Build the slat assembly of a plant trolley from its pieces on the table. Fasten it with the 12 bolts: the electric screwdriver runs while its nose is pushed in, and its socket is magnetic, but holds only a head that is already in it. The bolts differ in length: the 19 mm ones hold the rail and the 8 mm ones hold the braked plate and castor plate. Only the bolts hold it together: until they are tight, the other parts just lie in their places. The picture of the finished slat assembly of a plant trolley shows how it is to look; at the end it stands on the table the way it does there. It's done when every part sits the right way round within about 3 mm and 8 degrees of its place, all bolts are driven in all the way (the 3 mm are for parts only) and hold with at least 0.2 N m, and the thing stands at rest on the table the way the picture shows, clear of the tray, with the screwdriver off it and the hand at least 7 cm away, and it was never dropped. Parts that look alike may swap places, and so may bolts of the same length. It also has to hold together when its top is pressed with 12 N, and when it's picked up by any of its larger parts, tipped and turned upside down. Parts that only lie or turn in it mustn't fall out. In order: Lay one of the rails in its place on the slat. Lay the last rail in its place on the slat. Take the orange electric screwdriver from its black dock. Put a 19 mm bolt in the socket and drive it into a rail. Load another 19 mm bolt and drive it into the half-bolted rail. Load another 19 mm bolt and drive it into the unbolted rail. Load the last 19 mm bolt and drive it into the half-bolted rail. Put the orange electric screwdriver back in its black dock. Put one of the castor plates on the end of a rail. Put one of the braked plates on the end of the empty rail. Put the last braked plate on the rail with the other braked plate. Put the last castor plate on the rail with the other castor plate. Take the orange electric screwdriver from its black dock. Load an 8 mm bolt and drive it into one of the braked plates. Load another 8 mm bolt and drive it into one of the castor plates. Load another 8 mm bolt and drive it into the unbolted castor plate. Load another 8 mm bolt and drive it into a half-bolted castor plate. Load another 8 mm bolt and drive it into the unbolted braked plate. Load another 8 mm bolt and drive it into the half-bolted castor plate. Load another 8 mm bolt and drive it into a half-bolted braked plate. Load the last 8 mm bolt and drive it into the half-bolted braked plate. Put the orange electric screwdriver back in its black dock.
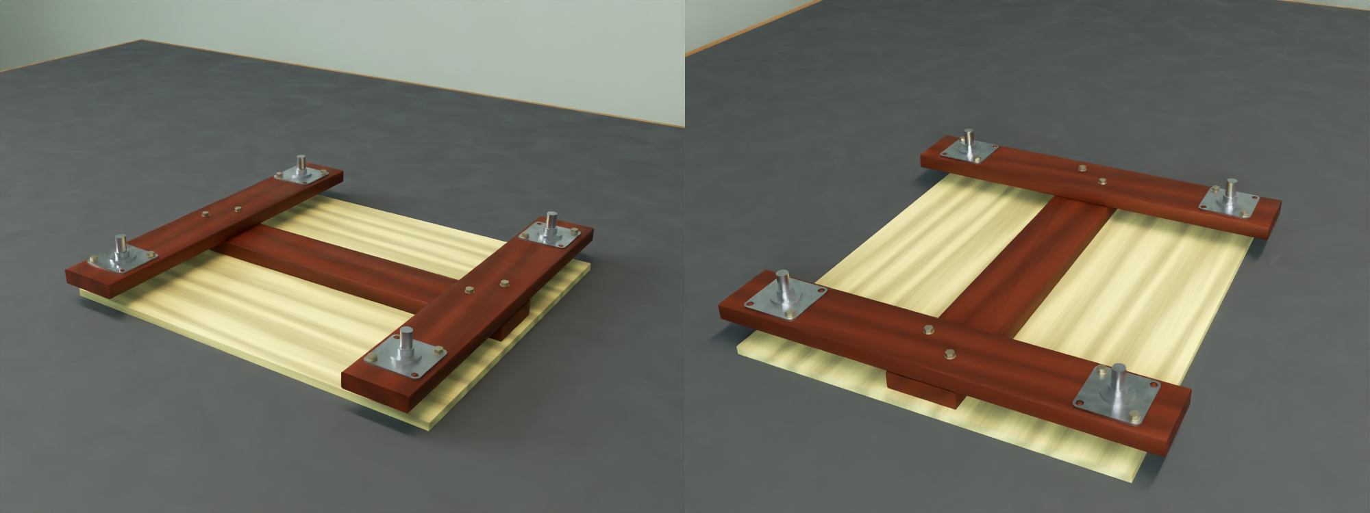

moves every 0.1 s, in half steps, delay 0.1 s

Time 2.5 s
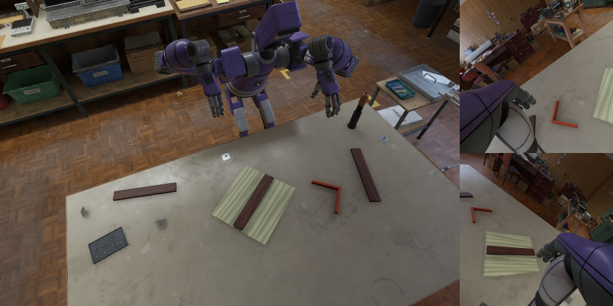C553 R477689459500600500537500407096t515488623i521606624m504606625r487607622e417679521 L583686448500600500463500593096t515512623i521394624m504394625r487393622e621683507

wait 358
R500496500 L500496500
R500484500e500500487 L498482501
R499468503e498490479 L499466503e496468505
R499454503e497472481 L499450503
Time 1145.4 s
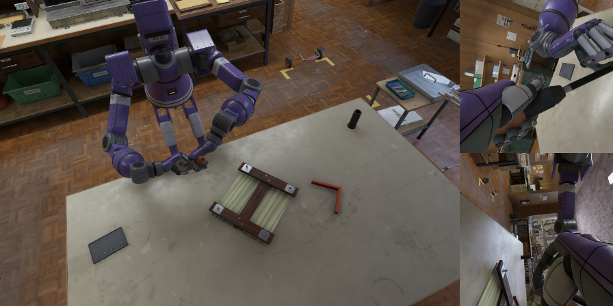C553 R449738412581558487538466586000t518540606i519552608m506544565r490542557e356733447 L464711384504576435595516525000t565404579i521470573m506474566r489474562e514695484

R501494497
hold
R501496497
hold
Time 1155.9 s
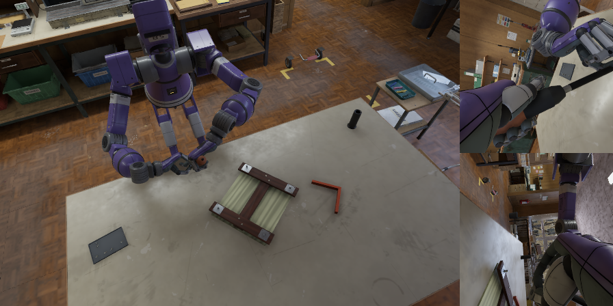C553 R449739412581557487538466586000t518541606i519551607m506544567r490541559e355734448 L464711384504576436595516525000t565404579i521470573m506474566r489474562e514695484

hold
hold
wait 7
R496498502r500500501 L502496499
R488492504t500500499i500501500m500500502r500500503e485496497 L504490495
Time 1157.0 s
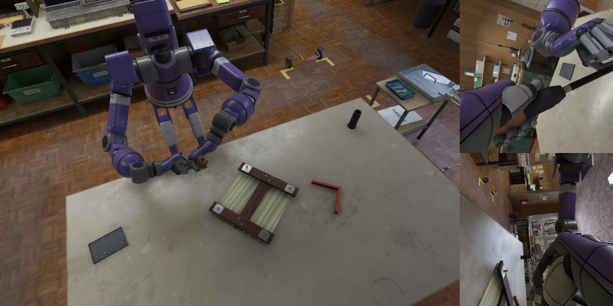C553 R449739412581557487538466586000t518541606i519551607m506544567r490541559e355734448 L464711384504576436595516525000t565404579i521470573m506474566r489474562e514695484

R477486503t500497500i499505500r500499505 L507482492
R462478502501504502500t500493501i499509501m500498505r500499505 L513476486501498497500
R455478496503510505500t500496501i499505501r500499504 L518478484497492495500
R454484490505518509500t500494501i499505501m500499504 L521490484494486489500
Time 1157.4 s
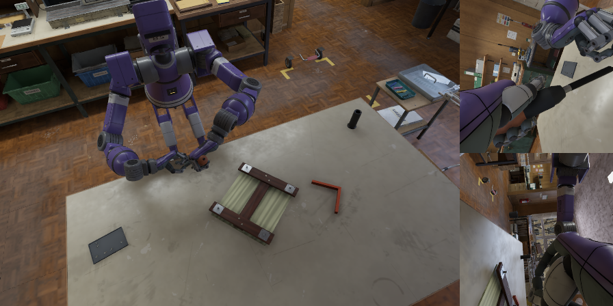C553 R443735413580558485540467585000t518537606i518558608m506543571r490540564e350733448 L466707381506576435595515526000t565404579i521470573m506474566r489474562e513693483

R457492482507526512500t500497500 L525504487492482484500
R457498475507530514500m500501501 L527514486488478481500
R458502472508534516500m500501501 L527522486487474480500
R462504470508534516500 L528524485486472478500
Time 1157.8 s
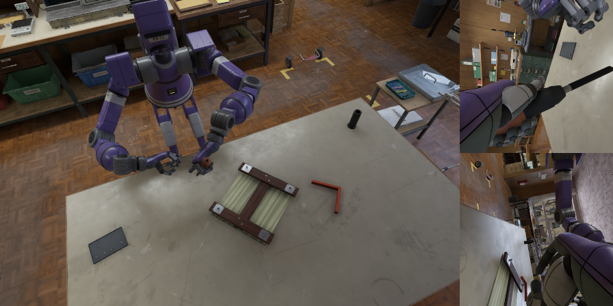C553 R433734408570566474559467574003t517533606i518561608m507543573r490540566e341730451 L472709378524569432592507539000t565404579i521470573m506474566r489474562e514692483

R462504470508534516500 L528522485486474478500
R461502469508534516500e458472506 L528526485486474478500
R462502470508534516500 L527526486486474478500e490514494
R460502471508534516500 L527526486488472477500
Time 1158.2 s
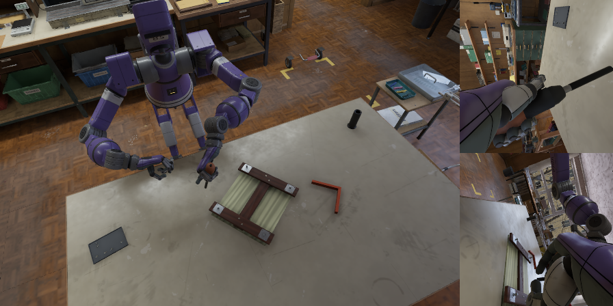C553 R424736401553576462579472554004t517533606i518561608m507543574r490540566e332725452 L479714375548556432583498556000t565404579i521470573m506474566r489474562e514694483

R465502476510534515500 L527526486487474480500
R471502479510534515500 L525532487488476481500
R477502483511534512500 L521534489489480483500
R482502487513534511500 L518540491493482486500
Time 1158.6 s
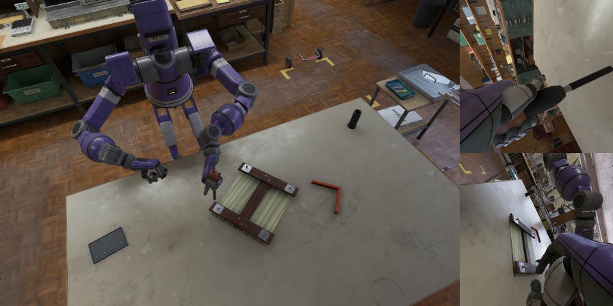C553 R416736395533584457593478530004t517533606i518561608m507543574r490540566e326720453 L486719372567541438570492571000t565404579i521470573m506474566r489474562e510699481

R488500490515536510500 L514548493494486489500
R495498494516536510500 L507546496496492493500
R499500498517536507500 L504538500
R499500498516534505500 L502526499
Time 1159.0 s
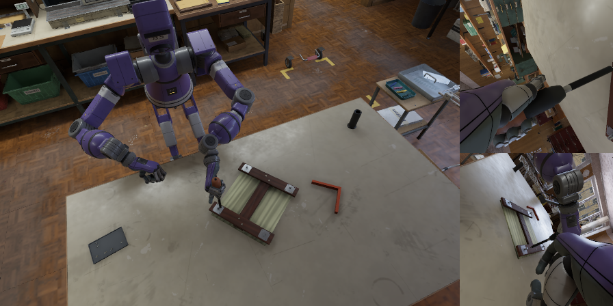C553 R413737393516590460599484502004t517533606i518561608m507543574r490540566e325717452 L488729370574534443563491577000t565404579i521470573m506474566r489474562e506706480

R497500499516534505500 L500518500
R496500497516534505500
R496502497518534504500 L500500500
R498500496519534501500
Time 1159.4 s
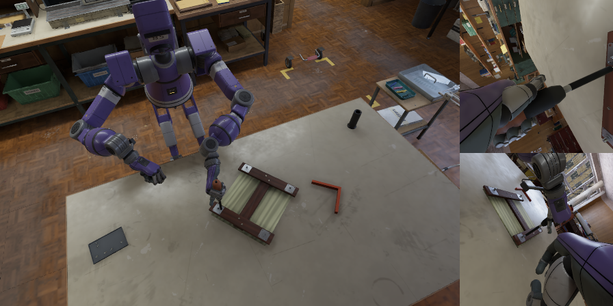C553 R412737393503595469596488475004t517533606i518561608m507543574r490540566e327717450 L489732370575534443563491577000t565404579i521470573m506474566r489474562e505708480

R496500497518536500500
R495500496518534500500
R496500497517534498500
R496500497517534498500
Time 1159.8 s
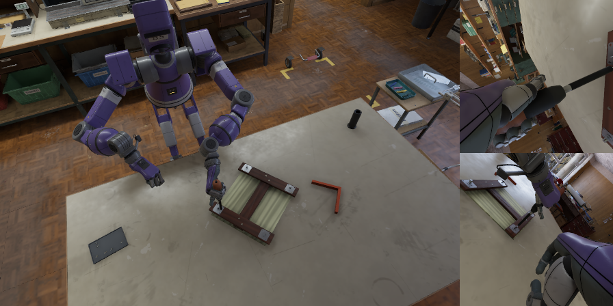C553 R411737393497598483586493450004t517533606i518561608m507543574r490540566e331717448 L489732370575534442563491577000t565404579i521470573m506474566r489474562e505708480

R496500497516532496500
R496502497514528497500
R495502496512524496500
R496500497510520497500
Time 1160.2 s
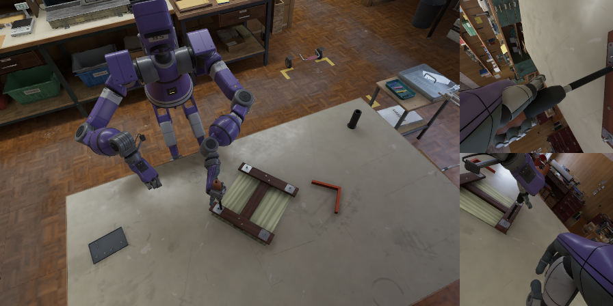C553 R410738393497600494573498431004t517533606i518561608m507543574r490540566e334718446 L489732370574534442563491577000t565404579i521470573m506474566r489474562e505708480

R497500499506514499500
R497500499504508498500
R497500499502504499500
hold
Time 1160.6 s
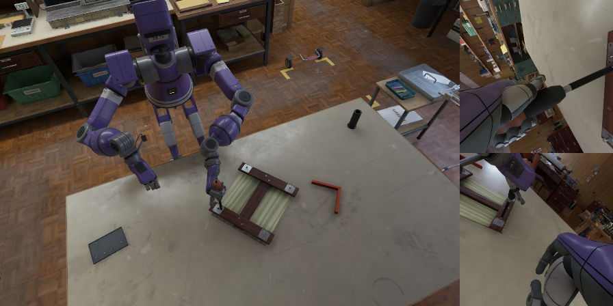C553 R410738392499600499566500425004t517533606i518561608m507543574r490540566e335718446 L489732370574534442564491577000t565404579i521470573m506474566r489474562e505708480

hold
R501500502500500500500
hold
R500500500
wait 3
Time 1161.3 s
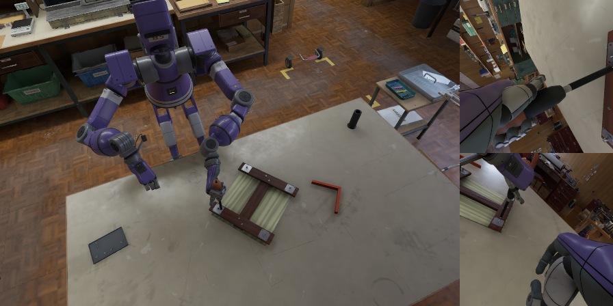C553 R410738392499600499565500424004t517533606i518561608m507543574r490540566e335718446 L489732370574534442563491577000t565404579i521470573m506474566r489474562e505708480

hold
hold
hold
hold
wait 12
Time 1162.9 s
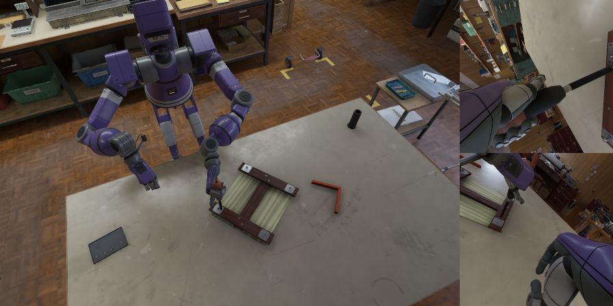C553 R410738392499600499565500424004t517533606i518561608m507543574r490540566e335718446 L489732370574534442564491577000t565404579i521470573m506474566r489474562e505708480

hold
hold
hold
hold
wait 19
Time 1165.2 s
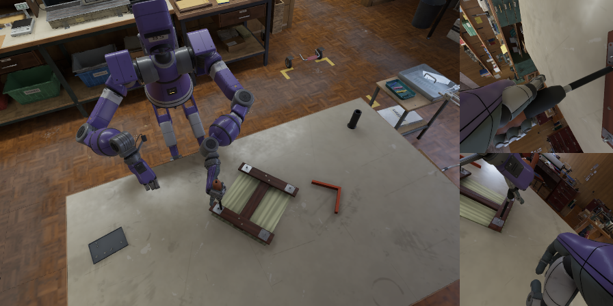C553 R410738392499600499565500424004t517533606i518561608m507543574r490540566e335718446 L489732370574534442564491577000t565404579i521470573m506474566r489474562e505708480

hold
L495500496
L491502491
L487504489
L489504488
L491506491
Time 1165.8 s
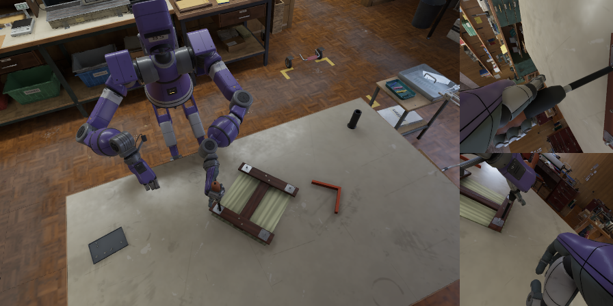C553 R410738392499600499565500424004t517533606i518561608m507543574r490540566e335718446 L488732369575534443563491577000t565404579i521470573m506474566r489474562e503708479

L496506497
hold
L500502500
L498502501
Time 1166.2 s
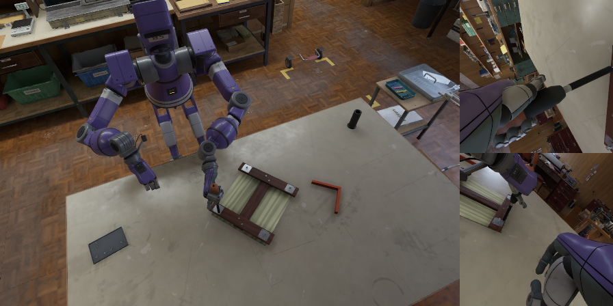C553 R410738392499600499565500424004t517533606i518561608m507543574r490540566e335718446 L486734367575534442563491577000t565404579i521470573m506474566r489474562e501709478

L498504501
hold
hold
hold
hold
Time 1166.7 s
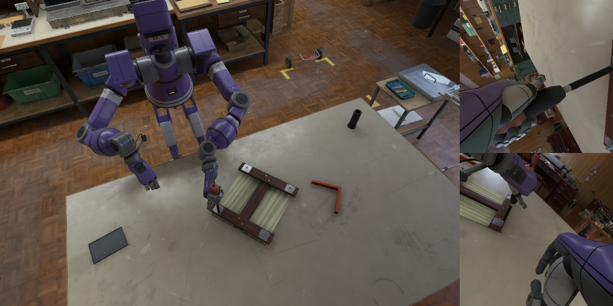C553 R410738392499600499565500424004t517533606i518561608m507543574r490540566e335718446 L486734367574534442564491577000t565404579i521470573m506474566r489474562e501709478

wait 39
L502502499
L506502499
L506502499
hold
L504502498
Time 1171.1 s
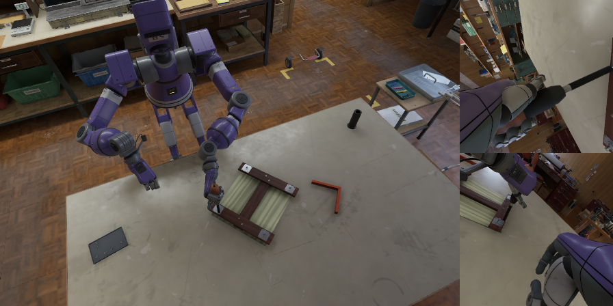C553 R410738392499600499565500424004t517533606i518561608m507543574r490540566e335718446 L487734367574535443564491577000t565404579i521470573m506474566r489474562e502709478

hold
L504502498
hold
L504500498
hold
L500502500
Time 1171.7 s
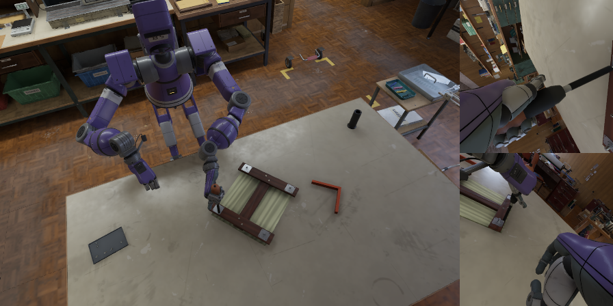C553 R410738392499600499565500424004t517533606i518561608m507543574r490540566e335718446 L487734367574535443564491577000t565404579i521470573m506474566r489474562e501709478

L496502502
L496502502
L498502501
hold
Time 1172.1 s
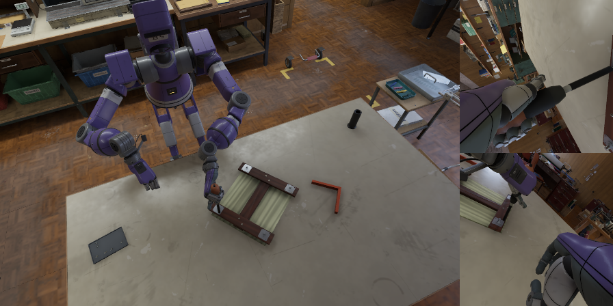C553 R410738392499600499565500424004t517533606i518561608m507543574r490540566e335718446 L487734367574534443564491577000t565404579i521470573m506474566r489474562e501709478

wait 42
L499502498
L496502497
L496502497
hold
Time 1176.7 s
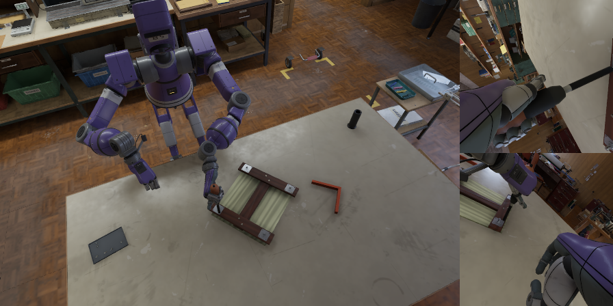C553 R410738392499600499565500424004t517533606i518561608m507543574r490540566e335718446 L486734367574534443564490577000t565404579i521470573m505474566r489474562e501709478

L496502497
hold
hold
hold
hold
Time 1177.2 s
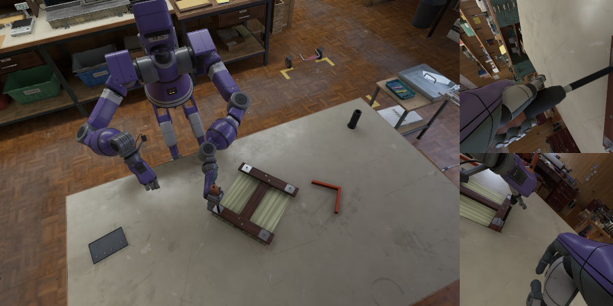C553 R410738392499600499565500424004t517533606i518561608m507543574r490540566e335718446 L486735367574534443564490577000t566404579i521470573m505474566r489474562e501709478

L501496502
L504498503
hold
L501500502498498501500
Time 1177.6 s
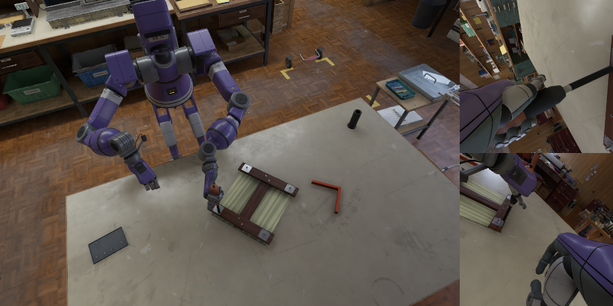C553 R410738392499600499565500424004t517533606i518561608m507543574r490540566e335718446 L486735367574534442564490576000t566404579i521470573m506474566r489474562e501709478

hold
L500498500
hold
hold
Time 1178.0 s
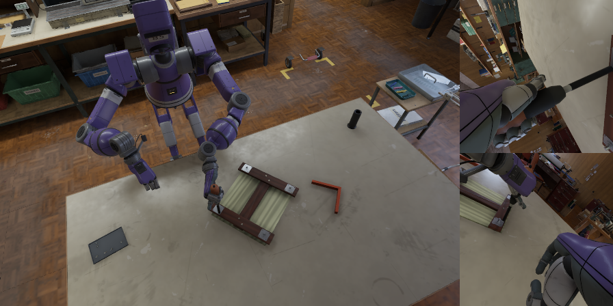C553 R410738392499600499565500424004t517533606i518561608m507543574r490540566e335718446 L486735367575534443563491577000t566404579i521470573m506474566r489474562e501710478

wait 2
L500502500
L500506500e502496499
L500510500
L503512501
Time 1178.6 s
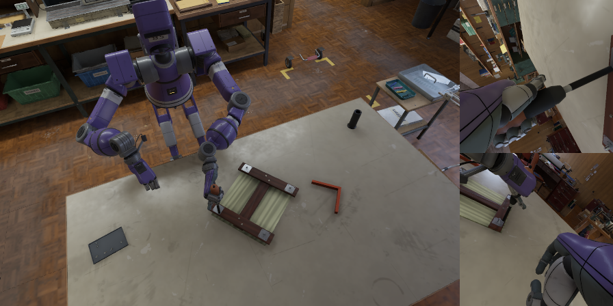C553 R410738392499600499565500424004t517533606i518561608m507543574r490540566e335718446 L486735367575534443563491577000t566404579i521470573m506474566r489474562e501709478

hold
L502510499
hold
L500510500
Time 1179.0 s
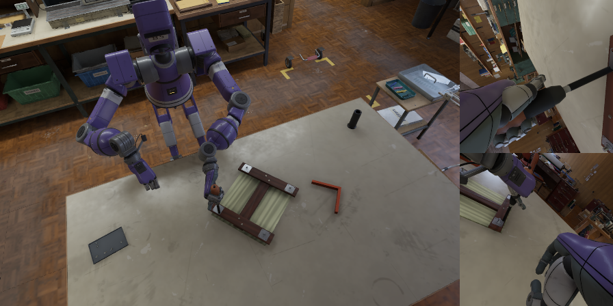C553 R410738393499600499565500424004t517533606i518561608m507543574r490540566e335718446 L487736367575534443563491577000t566404579i521470573m505474566r489474562e501709478

hold
hold
hold
hold
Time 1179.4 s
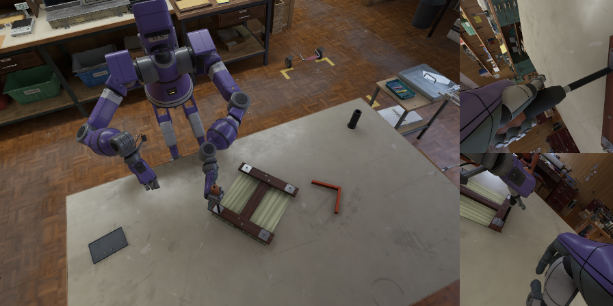C553 R410738393499600499565500424004t517533606i518561608m507543574r490540566e335718446 L487736367575534443563491577000t566404579i521470573m505474566r489474561e501709478

hold
hold
L500510500
hold
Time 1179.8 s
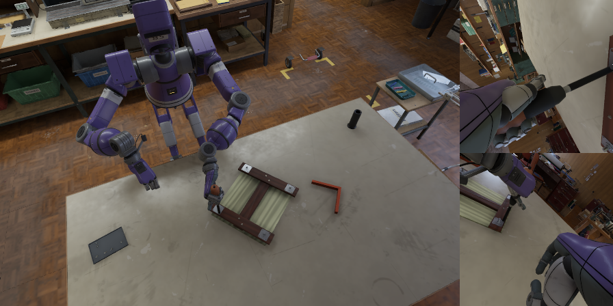C553 R410738393499600499565500424004t517533606i518561608m507543574r490540566e335718446 L487736367575534443563491577000t566404579i521470573m505474566r489474561e501709478

L500510500
Lr500497495
hold
L502510499
